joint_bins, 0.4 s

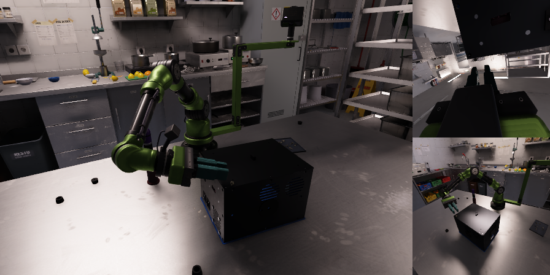R joints 45 46 7 76 24 117 17, 471 -142 216, 35 90 -25, -93 36 2, 16. Camera 886 -369 524, -83 38 -42, 43 90 -3

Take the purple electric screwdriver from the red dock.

128 92 115 132 57 145 145 148
